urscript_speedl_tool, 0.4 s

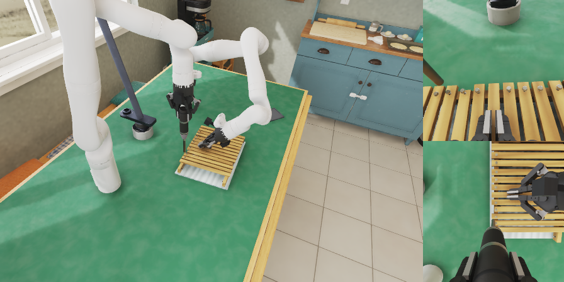R -75 618 826, 0 100 -1, 94 0 -33, 36. L 5 817 870, -69 70 17, 33 10 94, 4. Camera 889, 4 67 74, 100 -5 0

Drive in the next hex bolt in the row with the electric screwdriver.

speedl(in_tool([0.000, 0.000, 0.000, 0.00, 0.00, 0.00]), a=5) # right
rq_move(178) # right
speedl(in_tool([0.000, 0.000, 0.000, 0.00, 0.00, 0.00]), a=5) # left
rq_move(234) # left
